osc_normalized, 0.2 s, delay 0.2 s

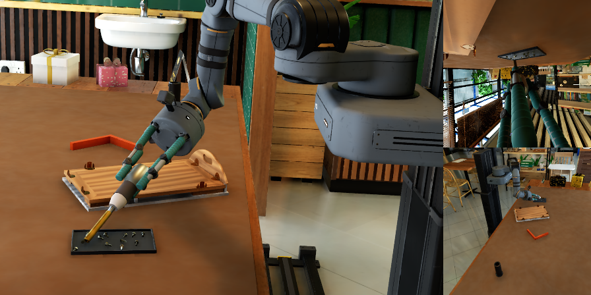R 491 -26 85, 42 78 -45, -79 8 -60, 37. Base. Camera 337 1227 528, -1 -96 -28, -100 -1 6

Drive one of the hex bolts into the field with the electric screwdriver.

[0.028, 0.014, -0.016, -0.009, -0.005, 0.031, 0.69, 0.000, 0.000, 0.000]
